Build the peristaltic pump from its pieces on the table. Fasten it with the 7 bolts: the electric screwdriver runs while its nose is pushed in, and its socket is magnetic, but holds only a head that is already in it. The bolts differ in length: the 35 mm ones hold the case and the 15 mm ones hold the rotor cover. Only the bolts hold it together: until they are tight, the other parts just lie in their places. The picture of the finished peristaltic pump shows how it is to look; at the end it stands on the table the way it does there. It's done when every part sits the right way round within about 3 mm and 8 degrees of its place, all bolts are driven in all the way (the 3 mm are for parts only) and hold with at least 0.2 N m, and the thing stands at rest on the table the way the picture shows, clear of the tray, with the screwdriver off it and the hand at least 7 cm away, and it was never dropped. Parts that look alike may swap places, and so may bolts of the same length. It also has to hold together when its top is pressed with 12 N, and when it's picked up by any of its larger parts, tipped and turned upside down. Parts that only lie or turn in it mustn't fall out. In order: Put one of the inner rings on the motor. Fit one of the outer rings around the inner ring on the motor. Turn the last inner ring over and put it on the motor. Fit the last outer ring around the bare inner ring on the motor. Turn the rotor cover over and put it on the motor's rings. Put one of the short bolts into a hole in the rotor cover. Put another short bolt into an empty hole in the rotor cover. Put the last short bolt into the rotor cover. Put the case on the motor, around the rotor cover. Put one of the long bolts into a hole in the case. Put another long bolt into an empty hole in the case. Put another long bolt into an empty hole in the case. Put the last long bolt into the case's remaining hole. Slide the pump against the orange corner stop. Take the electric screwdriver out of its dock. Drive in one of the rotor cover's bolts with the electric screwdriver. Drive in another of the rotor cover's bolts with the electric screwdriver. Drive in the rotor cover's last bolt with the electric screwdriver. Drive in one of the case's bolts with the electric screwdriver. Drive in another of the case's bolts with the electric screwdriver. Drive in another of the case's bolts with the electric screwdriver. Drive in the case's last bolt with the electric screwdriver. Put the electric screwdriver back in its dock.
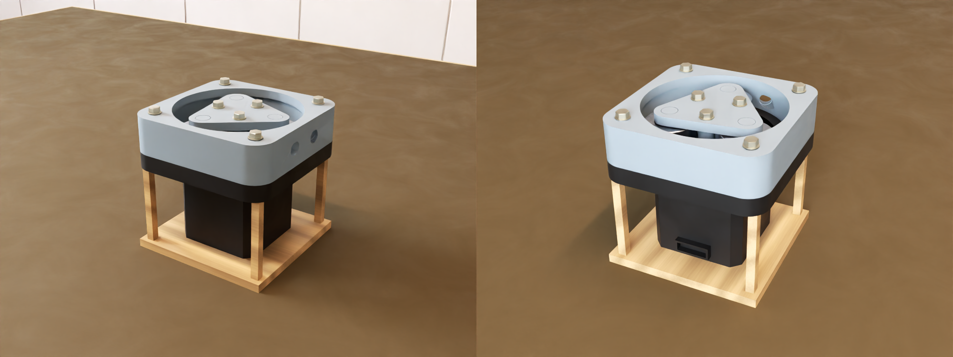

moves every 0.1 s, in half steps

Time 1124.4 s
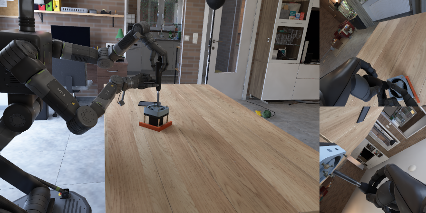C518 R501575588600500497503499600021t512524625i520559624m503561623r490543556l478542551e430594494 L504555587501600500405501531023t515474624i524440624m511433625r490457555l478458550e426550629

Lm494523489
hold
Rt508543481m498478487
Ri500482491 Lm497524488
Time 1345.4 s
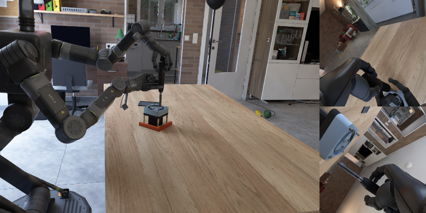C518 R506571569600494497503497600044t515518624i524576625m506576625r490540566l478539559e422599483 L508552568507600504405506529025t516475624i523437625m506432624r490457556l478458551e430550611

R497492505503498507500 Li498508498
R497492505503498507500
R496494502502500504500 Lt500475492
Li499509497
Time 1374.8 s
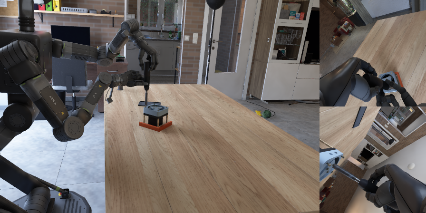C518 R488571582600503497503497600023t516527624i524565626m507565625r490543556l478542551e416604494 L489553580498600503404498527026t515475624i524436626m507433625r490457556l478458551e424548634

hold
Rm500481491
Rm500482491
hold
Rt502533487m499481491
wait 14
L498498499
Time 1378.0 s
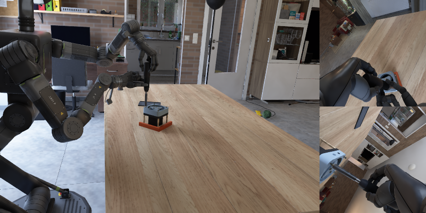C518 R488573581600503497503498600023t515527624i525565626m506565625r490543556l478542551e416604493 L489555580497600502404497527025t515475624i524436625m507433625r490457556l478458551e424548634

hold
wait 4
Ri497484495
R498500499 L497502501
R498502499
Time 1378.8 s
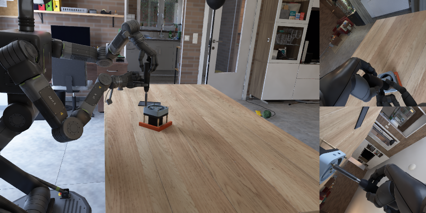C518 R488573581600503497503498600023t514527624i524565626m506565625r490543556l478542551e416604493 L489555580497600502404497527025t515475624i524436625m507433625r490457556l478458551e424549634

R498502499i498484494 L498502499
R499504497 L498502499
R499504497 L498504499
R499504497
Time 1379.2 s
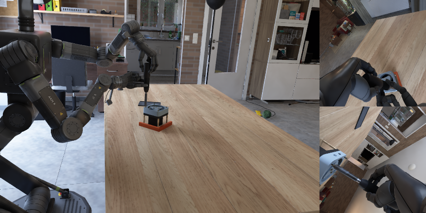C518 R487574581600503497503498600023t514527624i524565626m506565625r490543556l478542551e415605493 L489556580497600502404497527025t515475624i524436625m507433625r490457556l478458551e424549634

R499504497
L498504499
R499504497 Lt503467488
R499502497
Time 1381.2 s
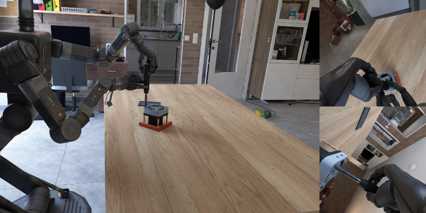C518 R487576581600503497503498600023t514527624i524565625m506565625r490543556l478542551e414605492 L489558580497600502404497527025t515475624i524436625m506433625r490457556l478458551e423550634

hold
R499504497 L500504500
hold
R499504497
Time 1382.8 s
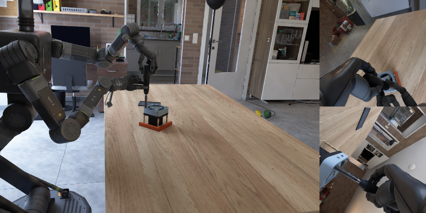C518 R487576581600503497503498600023t514526624i523564625m507564624r490543556l478542551e414605492 L489558580497600502404497527025t518475624i524436625m506434624r490457556l478458551e423551634

R499506497499500502500t504534487i498484495m498482491 Lm500516493
Rt504535486i499486496m498483493 L498506499500502500500t497466487
hold
L499504502
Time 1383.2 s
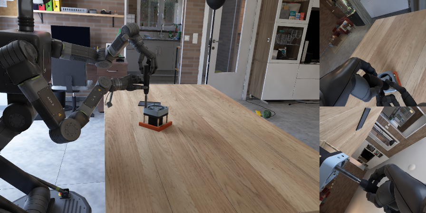C518 R487577581600503497503498600023t514527624i524565626m505565625r490543556l478542551e414605492 L489558579497600502404497528025t515475624i524436625m508433624r490457556l478458551e423551634

Rt505533487i497484494m500481490
Ri497483494
hold
R499504497
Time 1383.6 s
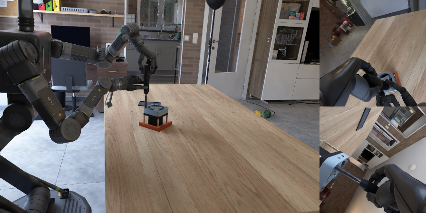C518 R487577581600503497503498600023t513527624i523565626m504565625r490543556l478542551e414605492 L489558580498600502404497528025t515475624i524436625m508433624r490457556l478458551e423551634

L500506500
R499506497
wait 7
Re485508507 Lt502467487e507562444
Rt506531488 L499504502t502468488i497516494m498516494
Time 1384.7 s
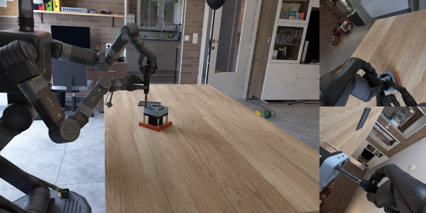C518 R488577581600503497503498600023t513527624i523565626m504565625r490543556l478542551e413606493 L489558579498600501404498528025t515475624i524436625m508433624r490457556l478458551e424555630

R499504497t505529490i499485495m502482491 Lt502470489i497515494m498515494
R501502498t505527491m502483492 L499502502t501472490i498514495m499514495e499492509
R501500498i499486495 L499498502t501473491
R501498498t504526492i498487496m499484493 L500494500t501474492i498513496e500484514
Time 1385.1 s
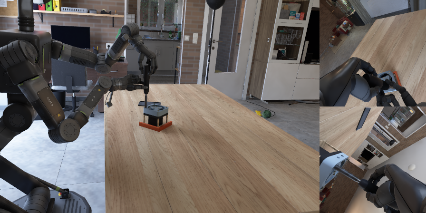C518 R487576581600503497503498600023t514527624i524565626m507565624r490543556l478542551e412606493 L489558580497600502404497528026t515475624i524436625m507433625r490457556l478458551e424557628

R501496496 L500492500
R501494496t503525492 L498490499t501475492m499513495e500482514
L497490501
R499496497t503524492 L497492501e498484513
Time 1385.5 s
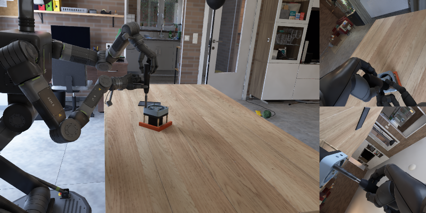C518 R488575581600503497503498600023t515527624i524565626m507565625r490543556l478542551e413606493 L489557580497600502404497528026t515475624i523436625m506433625r490457556l478458551e424554630

Rm498484493
Ri498487496 Lt501476492
hold
Li498513496
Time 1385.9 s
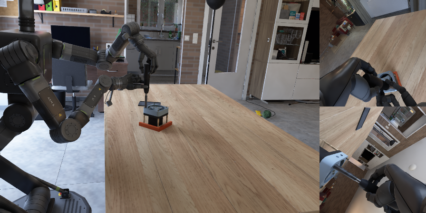C518 R488575581600503497503499600023t514527624i524565626m505565625r490543556l478542551e413606493 L489557580497600502404497528026t515475624i523436625m506433625r490457556l478458551e424553631

hold
hold
hold
hold
hold
hold
hold
hold
hold
hold
hold
hold
hold
hold
hold
hold
hold
hold
hold
hold
Lt500476493
hold
hold
hold
Rt503523493
hold
hold
hold
hold
hold
hold
hold
hold
hold
hold
hold
hold
Lm500513495
Rt502524493
hold
hold
hold
hold
hold
hold
hold
hold
hold
hold
hold
hold
hold
hold
hold
hold
hold
hold
hold
Lt501476492
hold
hold
Rt503524492
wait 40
Ri498486495m500484492 Lt501475492
R499494497t504531488i498482494m500481490 L497492501t502468488i498517494m499517493
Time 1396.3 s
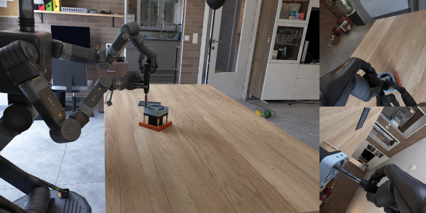C518 R488575581600503497503499600023t514527624i523565626m505565625r490543556l478542551e413606493 L489557580497600502404497528026t515475624i524436626m507433625r490457556l478458551e424553631

R501490496t504532487 L498488499t502467487
R501484496 L500484500500500500500i497517494
R502480497m499480490 L500476500
R503478502i497481493 L501474506
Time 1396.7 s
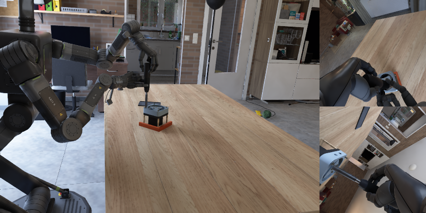C518 R488574581600503497503499600023t514527624i524565626m506565625r490543556l478542551e414605494 L489555580497600502404497528025t515475624i524436625m507432625r490457556l478458551e424552631

R506478512i497483493 L505478511
R513484524 L511482522
R519488533i497483494 L518486534
R523492540t505533487 L523490540
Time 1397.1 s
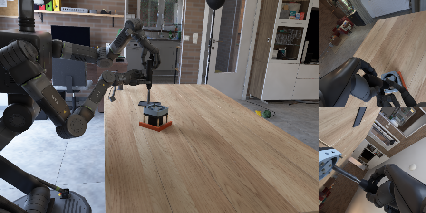C518 R492571586600503497503499600023t514527624i523564625m506565624r490543556l478542551e417603498 L493552585497600502404497528025t515475624i523436625m506433625r490457556l478458551e424549632

R527494545 L525494541
R525496544 L525496541
R523496540502498501500e519478533 L523496540
R517498531e524476519 L519498533
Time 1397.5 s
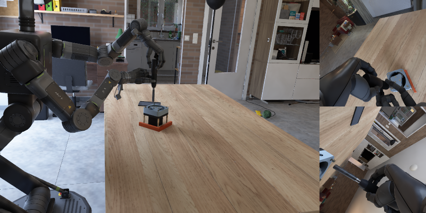C518 R497570594600504497503499600023t514527624i523565625m506565624r490543556l478542551e421599507 L498552593497600501404497528025t515475624i523436625m506432625r490457556l478458551e424547634

R511498522 L513500524
R505500513e514488505 L507502515
R501500506 L501500506
Lm499518493
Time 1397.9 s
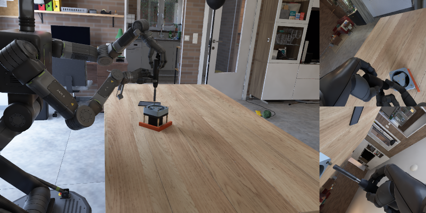C518 R499571598600504497503498600023t514527624i523565625m506565624r490543556l478542551e424597508 L500553597497600501404497528025t515475624i523436625m506432625r490457556l478458551e423547635

R498498496500500500500
Rt504533487 L498498499
L498498499
hold
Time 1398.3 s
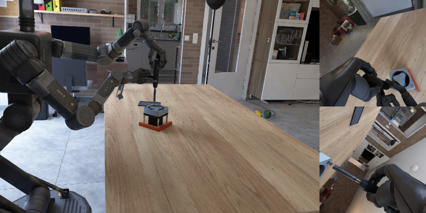C518 R499571598600504497503499600023t514527624i523565625m506565624r490543556l478542551e424597508 L500553597497600502404497528025t515475624i523436625m506432625r490457556l478458551e423547635

hold
Lm500518492
hold
hold
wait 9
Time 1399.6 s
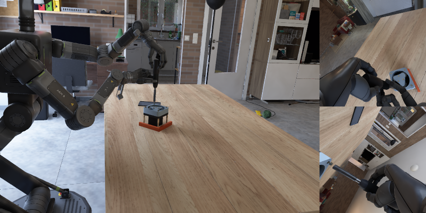C518 R499571598600504497503499600023t514527624i523565625m505565624r490543556l478542551e424597508 L500553597497600501404497528025t515475624i523436625m507432625r490457556l478458551e423547635

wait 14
Rm499481491
hold
hold
Rt505533487
hold
hold
hold
L498498496
R498500496503500499500 L498500496502500501500
R498502496504500498500 L496502495503500499500
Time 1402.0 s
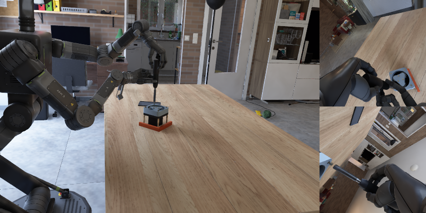C518 R499572598600504497503498600023t514527624i523565625m505565624r490543556l478542551e423597508 L500553597497600502404496528025t515475624i523436625m507432625r490457556l478458551e423547635

R497504498504500498500 L496504495504500498500
R497504498 L497504498
R499504497503498499500 L497504498t503467487
R499502497 L498502499
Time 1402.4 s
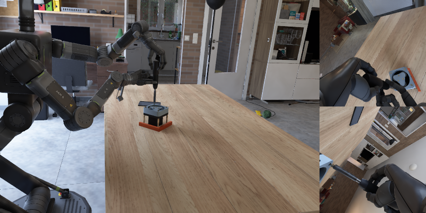C518 R499573598600503497503497600023t514527624i523565625m505565624r490543556l478542551e422598508 L500555596498600503404497528025t515475624i523436625m507432625r490457556l478458551e423548635

R499502497e507496493 L499502497
Re514492490
Rt505533487e514492490
hold
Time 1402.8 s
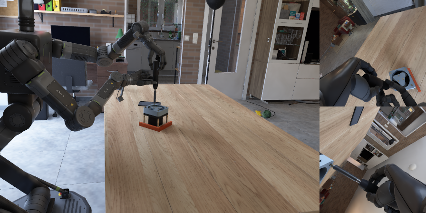C518 R499573598600503497503496600023t513527624i523565625m504565624r490543556l478542551e424597506 L500555596498600503404497528025t515475624i523436625m507433625r490457556l478458551e423548635

hold
R497500498
hold
hold
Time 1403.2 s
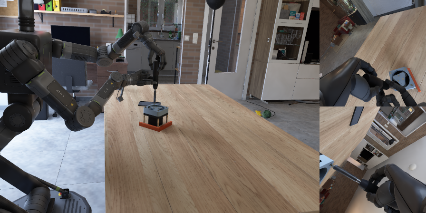C518 R499573598600503497503496600023t513527624i523565625m504565624r490543556l478542551e424597506 L500555596498600503404497528025t515475624i523436625m507433625r490457556l478458551e423548635

Lt502467487
hold
R498500499 L498502499
R498502499 Li498516494
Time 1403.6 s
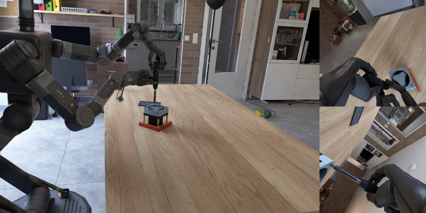C518 R499574598600503497503496600023t513527624i523565625m504565624r490543556l478542551e424597506 L500555596498600503404497528025t515475624i523436625m507433625r490457556l478458551e423549635

R498502499 L498502499
R498502499 L498502499
R497502498 L498504499
R497502498
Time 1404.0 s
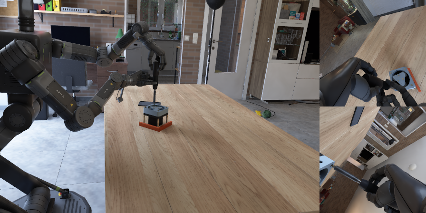C518 R498574598600503498503496600023t513527624i523565626m504565624r490543556l478542551e424597506 L500556596498600503404497528025t515475624i524437625m507433625r490457556l478458551e423549635

R499502497
R499504497 L500504500
R498504499500500500500 L499504497i497515495
L499504497
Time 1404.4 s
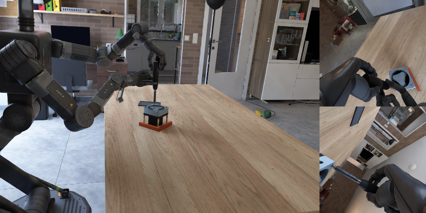C518 R499574598600503497503496600023t513527624i523564626m504565624r490543556l478542551e424597506 L500556596498600503404497527025t515475624i524437625m507433624r490457556l478458551e423549635

hold
L497504498t503467487
R499504497 L498504499
L498506499
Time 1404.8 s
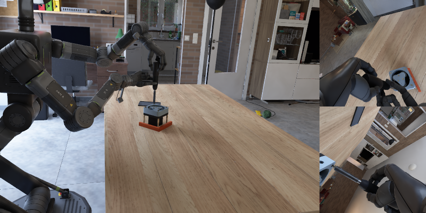C518 R498574598600503498503496600023t513527624i523565626m504565625r490543556l478542551e423597506 L500556596498600503404497528025t515475624i523437625m507433624r490457556l478458551e423549635

R501506498t507533487
R499506497
hold
Rt508534487i499485495
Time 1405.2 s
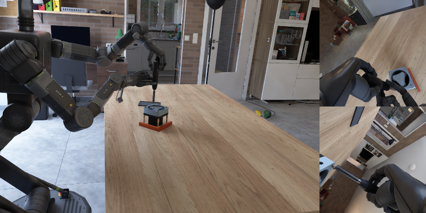C518 R498575598600503498502496600023t513527624i523564625m504565624r490543556l478542551e423598506 L500556596498600503404497528025t515475624i523436625m507433625r490457556l478458551e423549635

Ri498483494
R501508496
Ri498484494
R501506496
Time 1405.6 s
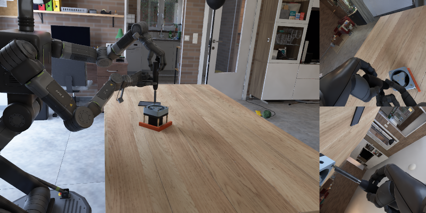C518 R499575598600502497503496600023t512527624i523564625m504565624r490543556l478542551e423597506 L500556596498600503404498528025t515475624i523437625m507433624r490457556l478458551e423549635

hold
L498506499
L500506500
R498506499
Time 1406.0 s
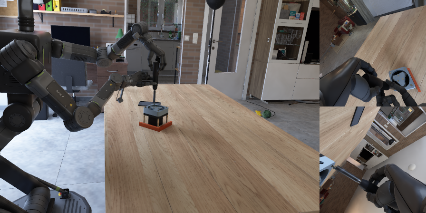C518 R498575598600502498502496600023t513527624i523565625m504565624r490543556l478542551e423597506 L500556596498600503404497528025t515475624i523437625m507433624r490457556l478458551e423549635

Ri498483494
hold
hold
hold
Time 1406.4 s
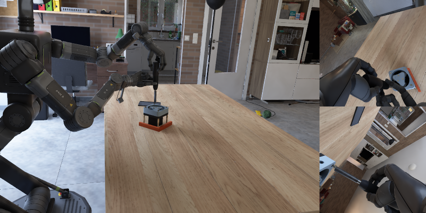C518 R499575598600502497503496600023t512526624i522564625m504565624r490543556l478542551e423597506 L500556596498600503404498528025t515475624i523437625m507433624r490457556l478458551e423549635

hold
hold
hold
hold
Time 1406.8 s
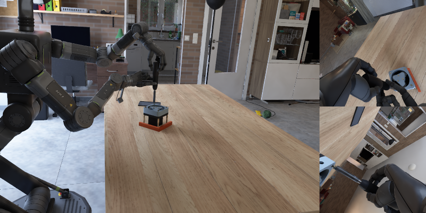C518 R498575598600502498502496600023t513527624i522565625m504565624r490543556l478542551e423598506 L500556596498600503404497528025t515475624i523437625m507433624r490457556l478458551e423549635

hold
R498508496
Lt503466487
hold
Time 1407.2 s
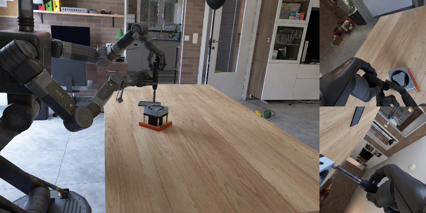C518 R498575598600502498503496600023t513527624i522565625m504565624r490543556l478542551e423598506 L500556596498600503404497528025t515475624i523437625m507433624r490457556l478458551e423549635

hold
L500506500
R501506498
hold
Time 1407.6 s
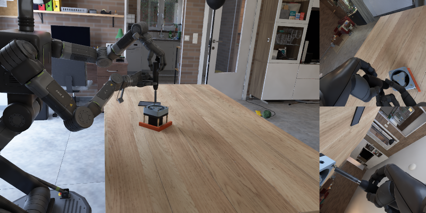C518 R499575598600502497503496600023t512526624i522564625m504565624r490543556l478542551e423597506 L500556596498600503404498528025t515475624i523437625m507433624r490457556l478458551e423549635

R497506498 Li498514495
Ri499485495
Ri499483494
hold
